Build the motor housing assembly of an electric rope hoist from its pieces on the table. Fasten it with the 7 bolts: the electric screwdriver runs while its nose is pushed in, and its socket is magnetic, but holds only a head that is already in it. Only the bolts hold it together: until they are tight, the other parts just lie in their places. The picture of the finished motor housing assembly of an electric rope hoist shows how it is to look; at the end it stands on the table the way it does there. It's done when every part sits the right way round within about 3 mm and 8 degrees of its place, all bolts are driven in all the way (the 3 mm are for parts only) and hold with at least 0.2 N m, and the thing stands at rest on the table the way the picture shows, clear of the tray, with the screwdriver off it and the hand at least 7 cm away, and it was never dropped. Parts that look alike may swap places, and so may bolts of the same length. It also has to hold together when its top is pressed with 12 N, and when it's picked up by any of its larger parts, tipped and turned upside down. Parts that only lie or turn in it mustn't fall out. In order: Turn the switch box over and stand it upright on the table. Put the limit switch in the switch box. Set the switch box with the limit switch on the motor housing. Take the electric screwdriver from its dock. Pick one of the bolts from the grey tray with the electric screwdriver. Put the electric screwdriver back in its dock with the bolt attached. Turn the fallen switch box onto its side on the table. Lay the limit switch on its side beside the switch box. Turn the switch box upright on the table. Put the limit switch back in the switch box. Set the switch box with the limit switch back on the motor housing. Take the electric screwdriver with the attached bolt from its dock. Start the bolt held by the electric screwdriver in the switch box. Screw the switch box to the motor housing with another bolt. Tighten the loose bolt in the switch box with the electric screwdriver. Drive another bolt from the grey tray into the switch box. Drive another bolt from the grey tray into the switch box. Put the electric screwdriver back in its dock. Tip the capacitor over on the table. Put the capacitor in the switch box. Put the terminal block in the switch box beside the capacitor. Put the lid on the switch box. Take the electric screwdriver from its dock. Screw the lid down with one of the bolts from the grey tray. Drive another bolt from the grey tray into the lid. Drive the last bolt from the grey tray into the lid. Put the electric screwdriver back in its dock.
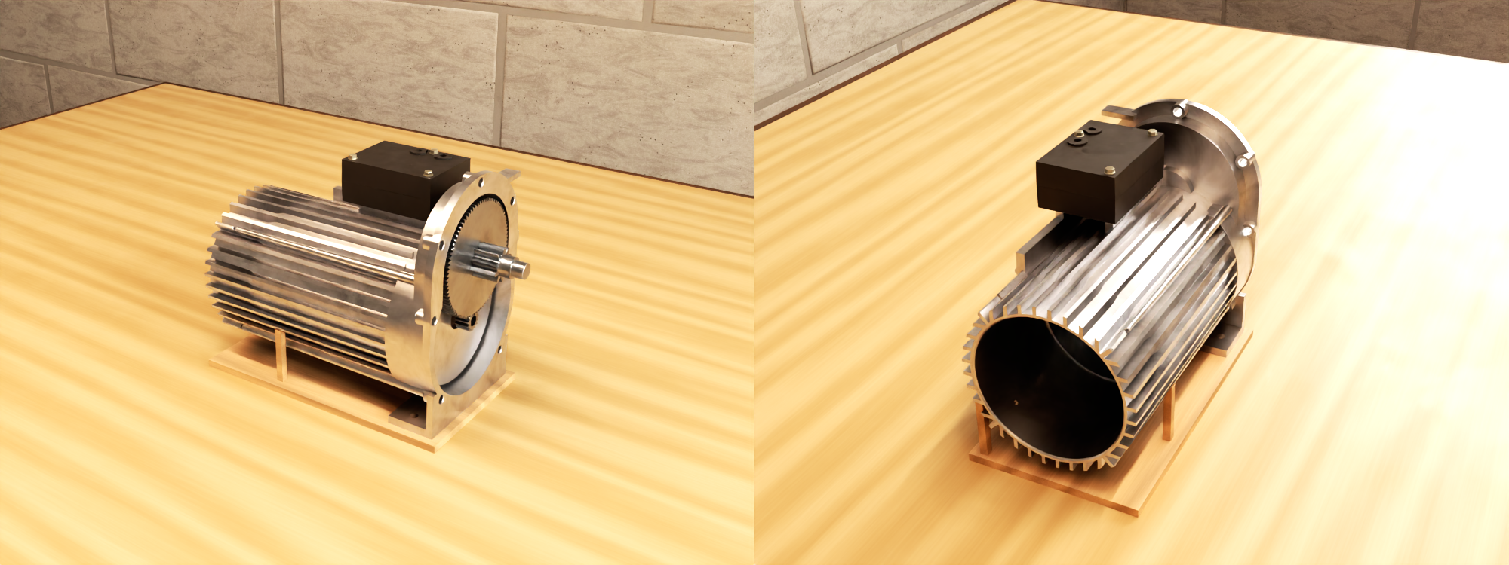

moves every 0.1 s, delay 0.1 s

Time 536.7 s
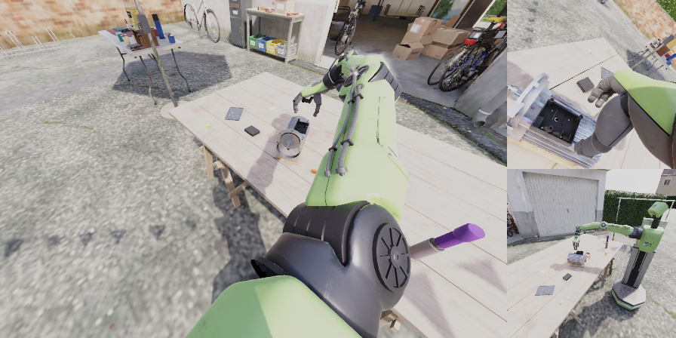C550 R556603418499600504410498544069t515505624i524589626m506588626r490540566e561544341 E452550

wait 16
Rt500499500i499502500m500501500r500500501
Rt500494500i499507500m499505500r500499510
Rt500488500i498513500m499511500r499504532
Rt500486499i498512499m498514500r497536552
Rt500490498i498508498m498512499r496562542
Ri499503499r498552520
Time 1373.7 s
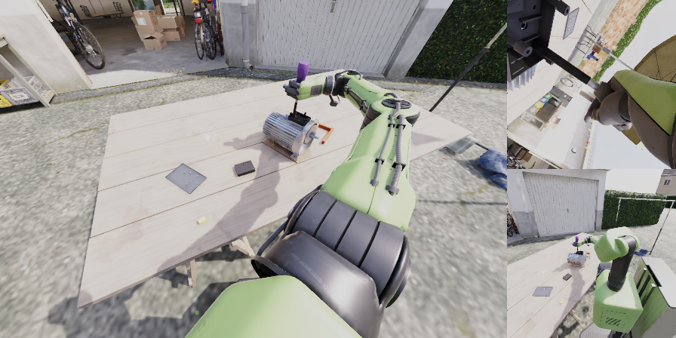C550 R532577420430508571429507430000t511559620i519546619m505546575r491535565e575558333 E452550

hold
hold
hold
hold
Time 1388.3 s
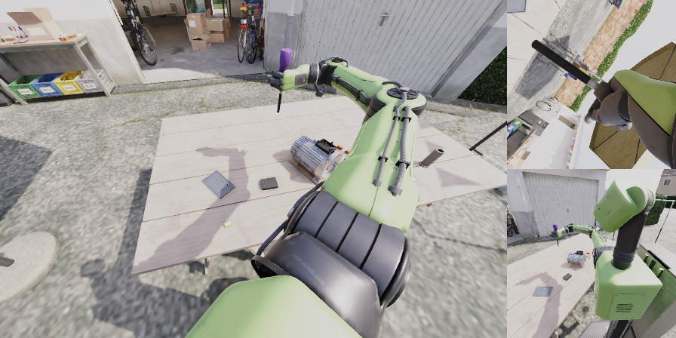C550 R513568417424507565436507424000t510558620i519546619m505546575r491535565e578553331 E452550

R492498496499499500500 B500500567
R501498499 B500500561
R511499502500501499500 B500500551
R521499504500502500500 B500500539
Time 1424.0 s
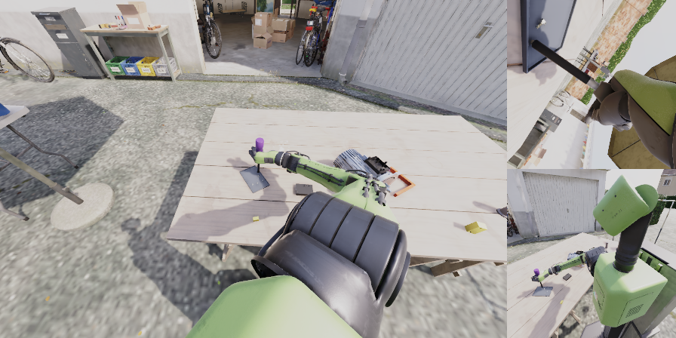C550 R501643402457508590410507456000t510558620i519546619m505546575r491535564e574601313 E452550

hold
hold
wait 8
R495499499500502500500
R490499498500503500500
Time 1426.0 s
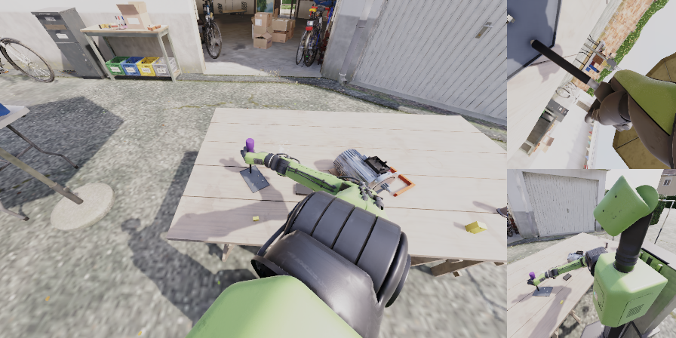C550 R491643402467508594406508466000t510558620i519546619m505546575r491535564e570608311 E452550

R488499498500504501500
R488499498500503501500
R491499498500502500500
R493499497
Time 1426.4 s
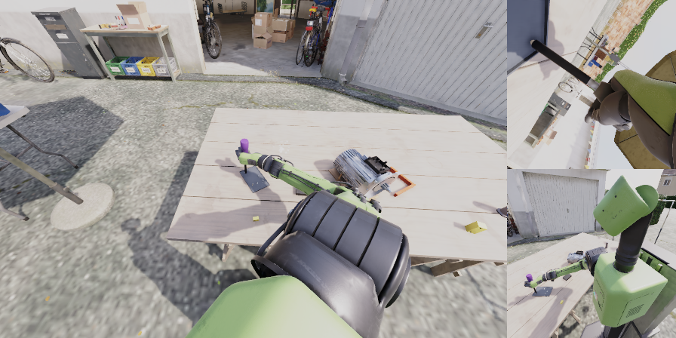C550 R486643401472508596405507471000t510558620i519546619m505546575r491535564e566612309 E452550

R495498497500501500500
R497498497
hold
hold
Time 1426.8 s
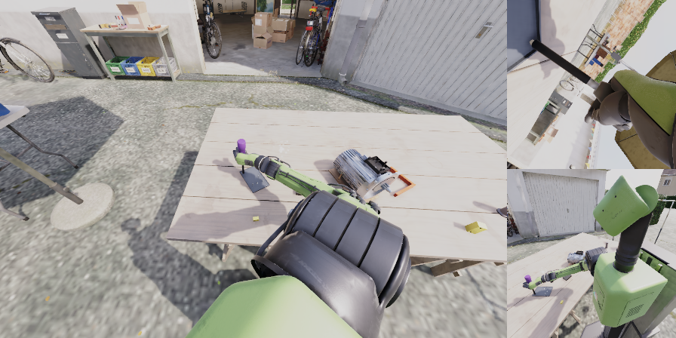C550 R484643401473507596404508473000t510558620i519546619m505546575r491535564e565613308 E452550

hold
R501498499499500500500
R500497499
R500496499
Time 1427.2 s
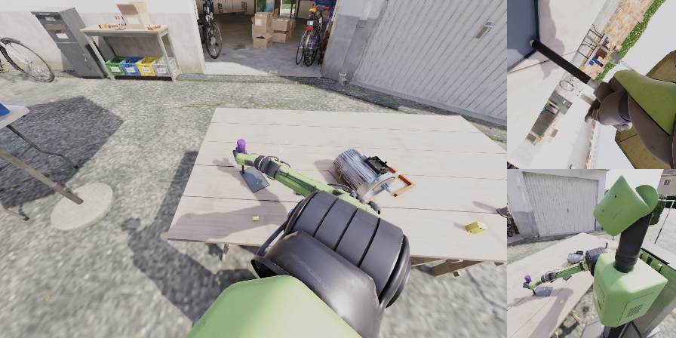C550 R484643400473508596404508473000t510558620i519546619m505546575r491535564e565613308 E452550

R500496499
R500495499500499500500
R499497496
R497499494499499500500
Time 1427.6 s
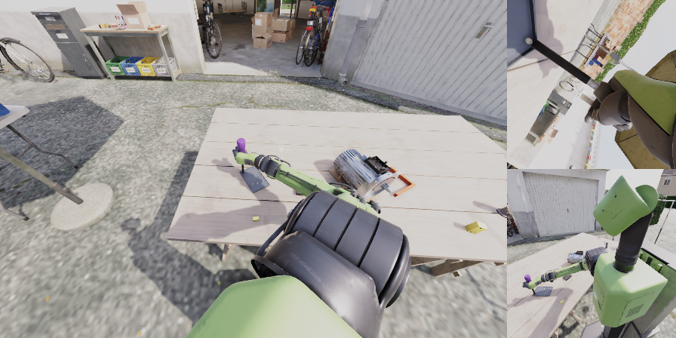C550 R484641400472507596404508472000t510558620i519546619m505546575r491535564e566612309 E452550

R498499495
hold
hold
hold
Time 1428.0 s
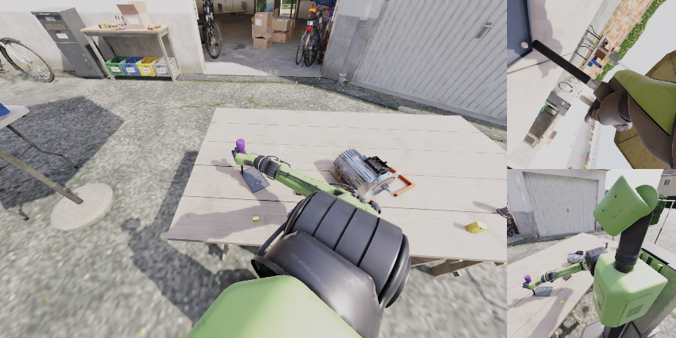C550 R483641399472508596405507471000t510558620i519546619m505546575r491535564e566613308 E452550

R500499499
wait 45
R500499500
R500499506500503500500
R499499512500505500500
R499499509499504500500
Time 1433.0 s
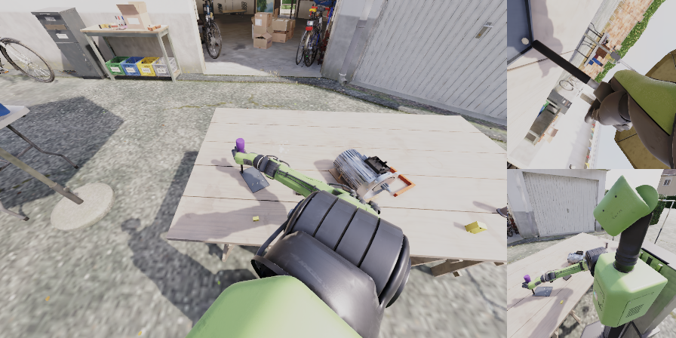C550 R483641401474507596404507474000t510558620i519546619m505546575r491535564e565613308 E452550

R499499503
hold
hold
hold
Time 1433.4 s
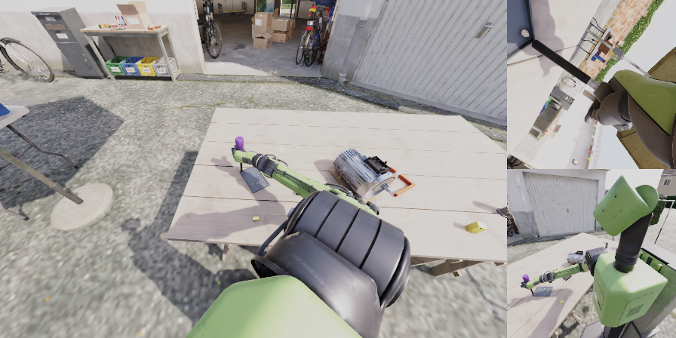C550 R482641403477508597403507476000t510558620i519546619m505546575r491535564e562614309 E452550

hold
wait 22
R503499496500498500500i502489494
R507499492500496500500
R507500492499496500500
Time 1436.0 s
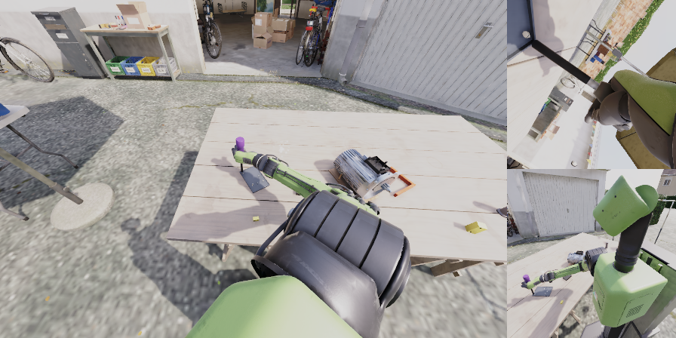C550 R483641402475507596404507474000t510558620i518546619m505546575r491535564e563614309 E452550

Ri502490495
R500500498
hold
hold
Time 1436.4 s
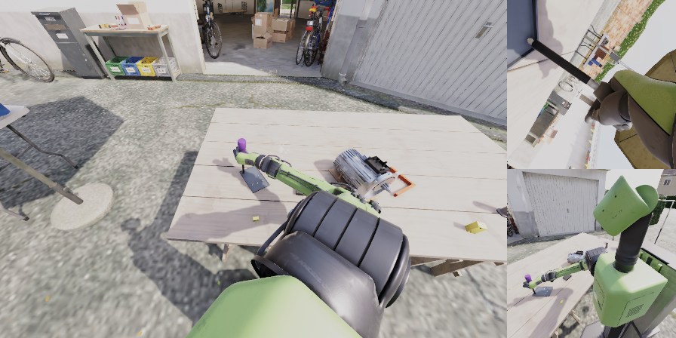C550 R484642400472508596404507472000t510558620i518546619m505546575r491535564e566612309 E452550

hold
hold
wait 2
R501500499
R501501499
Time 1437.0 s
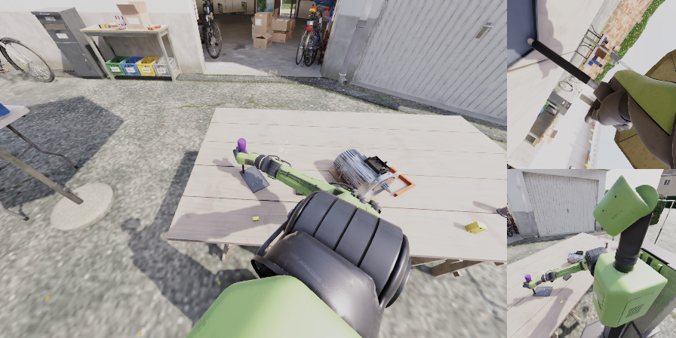C550 R484642400472508596404507472000t510558620i518546619m505546575r491535564e566612309 E452550

R501502499500501499500
hold
R500500499
hold
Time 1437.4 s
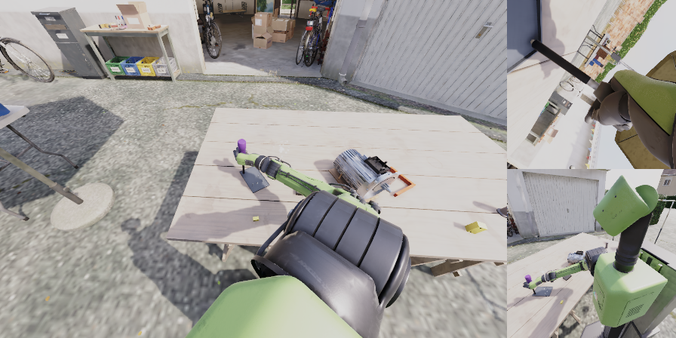C550 R484643401473507596404508472000t510558620i518546619m505546575r491535564e565613308 E452550

hold
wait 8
R500499500
R499499499499501500500
R497499497
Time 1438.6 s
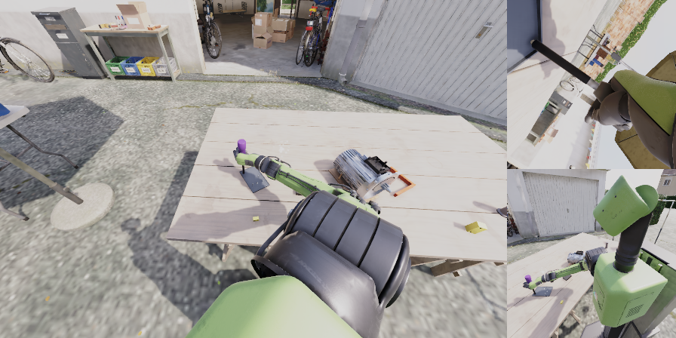C550 R484643401473507596404508473000t510558620i518546619m505546575r491535564e565613308 E452550

R496499496
R497498497
hold
R499498499
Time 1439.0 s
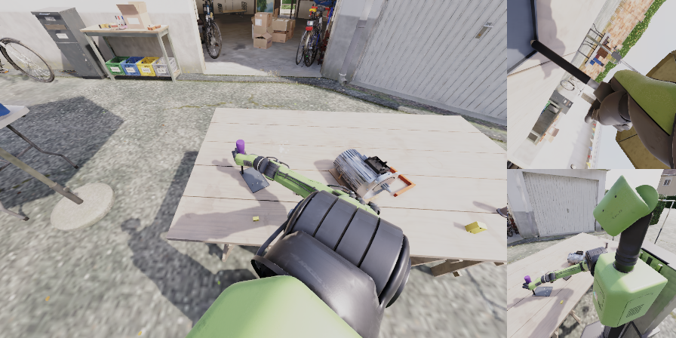C550 R483643400474508596404508473000t510558620i519546619m505546575r491535564e564614308 E452550

hold
hold
R500497499
R500496499
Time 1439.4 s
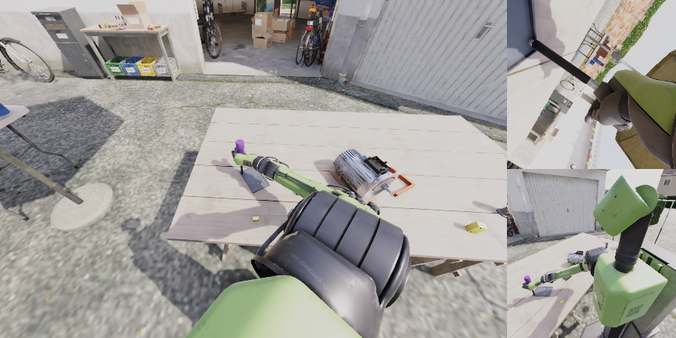C550 R483643400474508596404508473000t510558620i519546619m505546575r491535564e564614308 E452550

R501496499
R500496499
R496497502500502500500
R493499505500504500500
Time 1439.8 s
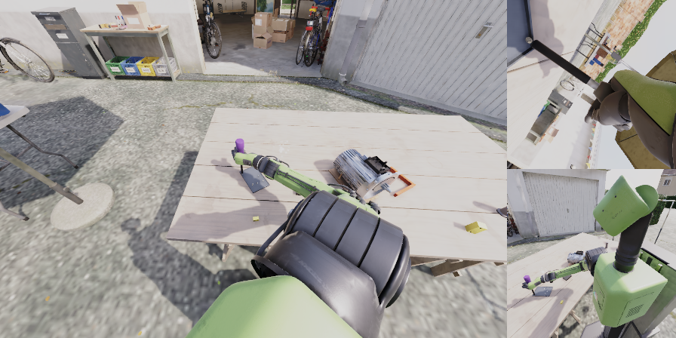C550 R482641400474508596404508473000t510558620i519546619m505546575r491535564e565613308 E452550

R495500504499503500500
hold
hold
hold
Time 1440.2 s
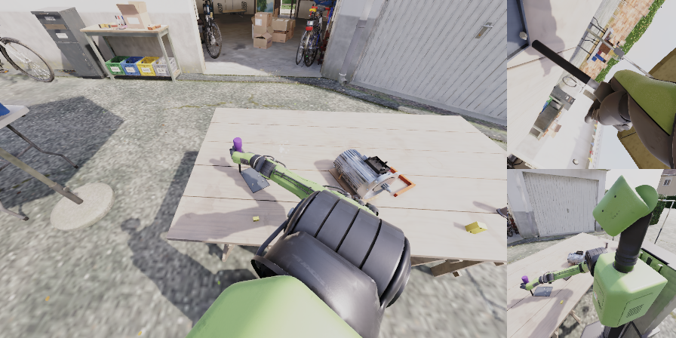C550 R481642402478508597403508477000t510558620i519546619m505546575r491535564e562616308 E452550

hold
hold
hold
hold
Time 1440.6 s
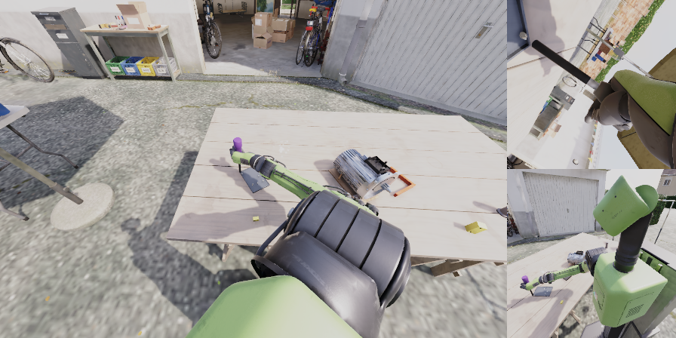C550 R481641402477508597403508477000t510558620i519546619m505546575r491535564e562616308 E452550

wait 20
R500495499
R500489499
R501489499499499500500
R501494499
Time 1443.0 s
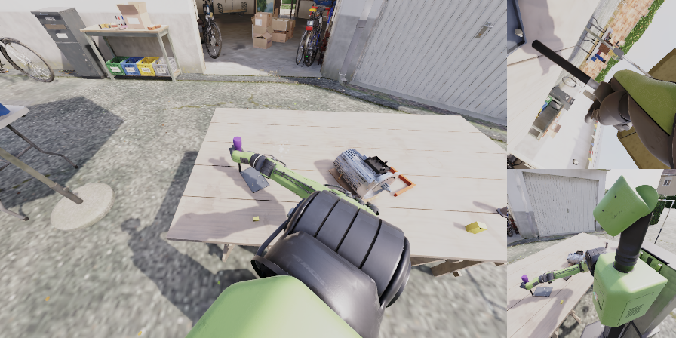C550 R480639402477508597403508477000t510558620i519546619m505546575r491535564e563615309 E452550

hold
hold
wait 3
R501499499500500499500
R504498499502498498500
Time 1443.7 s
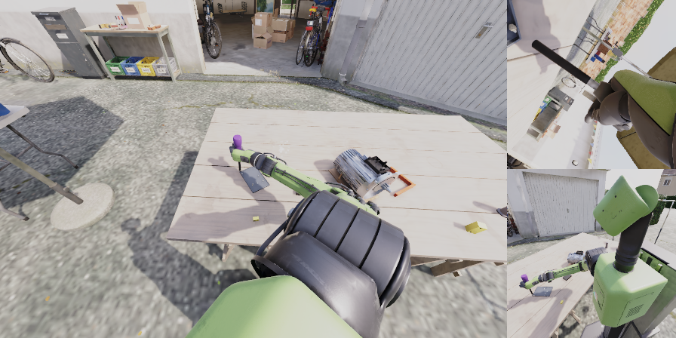C550 R480638402477508597403508476000t510558620i519546619m505546575r491535564e563614309 E452550

R507496499504496496500
R511494499507495493500
R513492500510493491500
R514492499511492491500
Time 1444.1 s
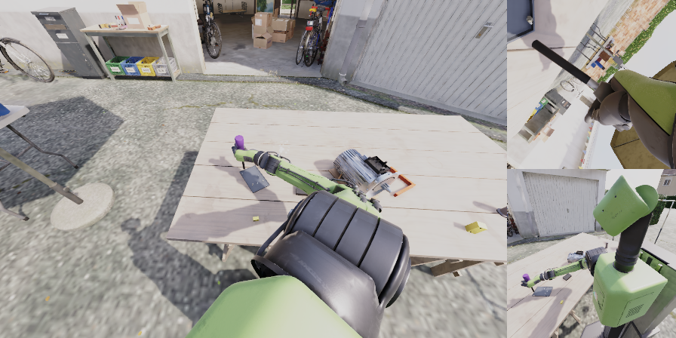C550 R484636402471501596406518471000t510558620i519546619m505546575r491535564e567610310 E452550

R513492499511492491500
R512492498511492491500
R511492497510492491500
R510492496510491491500
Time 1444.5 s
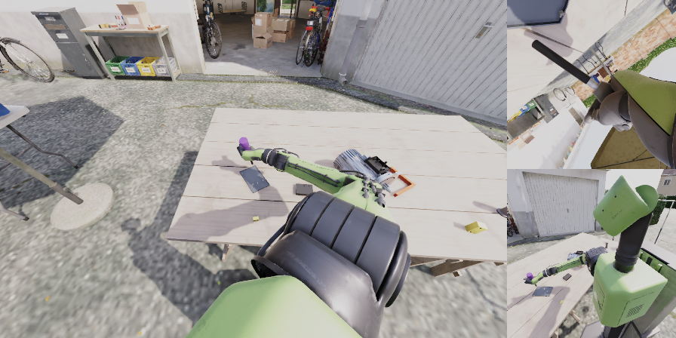C550 R489633401458490590414536464000t510558620i519546619m505546575r491535564e573603313 E452550

R510492495511491492500
R509491495511491492500
R507491495510490492500
R506491495509490492500
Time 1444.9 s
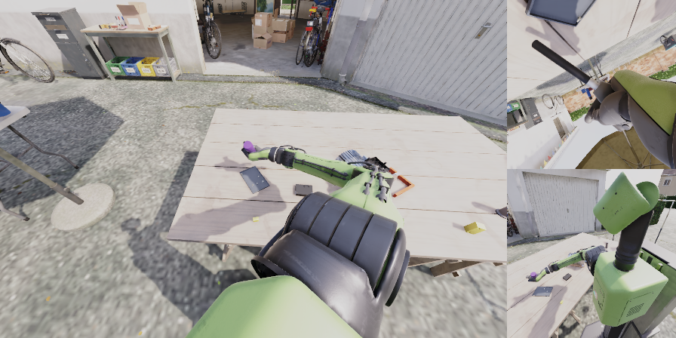C550 R493630399444481581425553460000t510558620i519546619m505546575r491535564e577595316 E452550

R506491494509489492500
R506491492510489492500
R504491492510489492500
R503491491509488493500
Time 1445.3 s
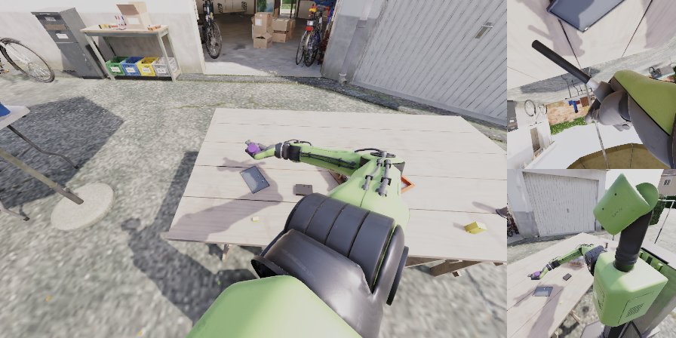C550 R495626396429477567439567458000t510558620i519546619m505546575r491535564e580586319 E452550

R503492491508488493500
R503492491508488493500
R503492490509487494500
R503492489509487494500
